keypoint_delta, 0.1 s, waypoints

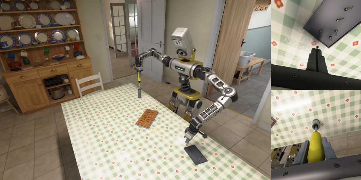R 11 652 1555, 0 100 0, -51 0 86, 32. L 354 890 802, -15 98 13, -71 -2 -70, 2. Base. Camera 936, -2 47 88, 100 5 0

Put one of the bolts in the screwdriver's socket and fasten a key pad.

R501476497484500527517500471 L495502515486493518484495507 B500500500
